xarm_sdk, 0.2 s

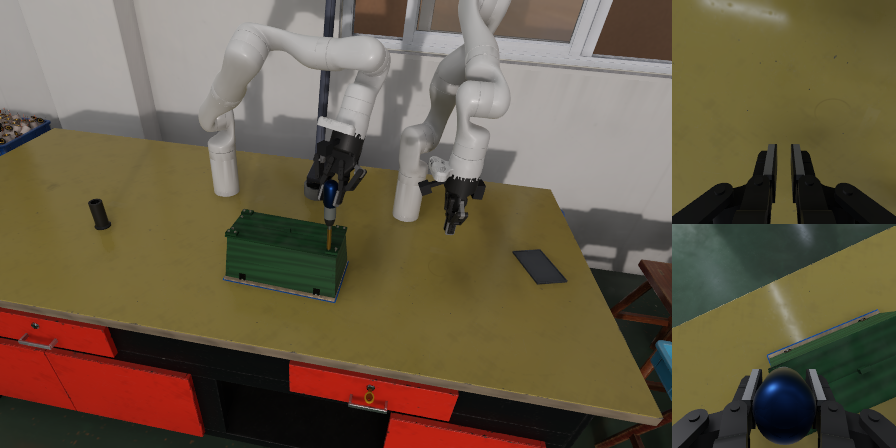R 489 130 309, 39 -18 -90, -43 -90 -1, 35. L 432 422 232, 0 0 -100, -99 -17 0, 11. Camera 1310 262 809, -81 -11 -58, -17 98 5
right.set_servo_cartesian([488.6, 130.4, 308.9, -179.4, -25.6, -25.9])
right.set_gripper_position(348)
left.set_servo_cartesian([432.1, 421.9, 232.3, -179.8, -0.2, -80.1])
left.set_gripper_position(110)

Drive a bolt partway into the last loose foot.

right.set_servo_cartesian([488.3, 130.1, 307.9, -179.7, -25.4, -25.7])
right.set_gripper_position(251)
left.set_servo_cartesian([432.1, 421.8, 232.5, -179.8, -0.2, -80.1])
